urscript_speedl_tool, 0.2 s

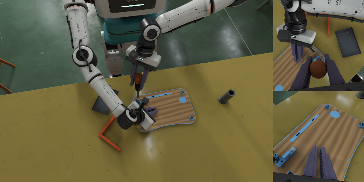R 94 843 298, 50 76 41, 64 0 -77, 8. L 4 674 360, -16 93 -32, -90 0 44, 34. Base. Camera 871, 0 90 44, 100 0 0

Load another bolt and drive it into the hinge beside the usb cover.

speedl(in_tool([0.000, 0.000, 0.000, 0.00, 0.00, 0.00]), a=5) # right
rq_move(237) # right
speedl(in_tool([-0.007, 0.000, 0.026, 0.00, 0.00, 0.00]), a=5) # left
rq_move(206) # left
set_base([0.000, 0.000, 0.00])
